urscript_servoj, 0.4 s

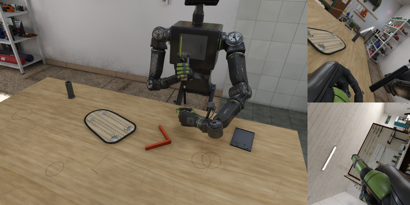R joints 17 4 -63 121 93 57 -15, 399 61 337, 60 64 48, 63 -75 21, 0, tips 66 95 80, 21 32 67, 6 29 60, -11 27 59, -29 44 74. L joints 53 19 -50 48 -53 100 164, 432 60 114, -90 -38 -20, -38 92 0, 0, tips 18 -41 106, 19 -53 107, 7 -44 66, -10 -41 59, -22 -41 54. Torso joints 365. Base. Camera 1330 255 728, -78 -32 -54, -38 93 0
servoj([0.2974, 0.0659, -1.0936, 2.1159, 1.6236, 1.0025, -0.2668]) # right
rq_move(255) # right
set_thumb([0.066, 0.095, 0.080]) # right
set_index([0.021, 0.032, 0.067]) # right
set_middle([0.006, 0.029, 0.060]) # right
set_ring([-0.011, 0.027, 0.059]) # right
set_little([-0.029, 0.044, 0.074]) # right
servoj([0.9188, 0.3289, -0.8664, 0.8307, -0.9283, 1.7455, 2.8661]) # left
rq_move(255) # left
set_thumb([0.018, -0.041, 0.106]) # left
set_index([0.019, -0.053, 0.107]) # left
set_middle([0.007, -0.044, 0.066]) # left
set_ring([-0.010, -0.041, 0.059]) # left
set_little([-0.022, -0.041, 0.054]) # left
set_torso([0.365])
set_base([0.000, 0.000, 0.0000])

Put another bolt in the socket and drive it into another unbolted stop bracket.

servoj([0.2964, 0.0674, -1.0910, 2.1268, 1.6332, 0.9996, -0.2810]) # right
set_thumb([0.064, 0.095, 0.081]) # right
set_index([0.021, 0.033, 0.063]) # right
set_middle([0.005, 0.032, 0.058]) # right
set_ring([-0.012, 0.030, 0.055]) # right
set_little([-0.029, 0.044, 0.072]) # right
servoj([0.8838, 0.3547, -0.8458, 0.8812, -0.9096, 1.7018, 2.8868]) # left
set_thumb([0.018, -0.042, 0.105]) # left
set_index([0.019, -0.052, 0.106]) # left
set_middle([0.007, -0.044, 0.067]) # left
set_ring([-0.010, -0.042, 0.059]) # left
set_little([-0.021, -0.041, 0.053]) # left
set_base([0.000, 0.000, 0.0001])
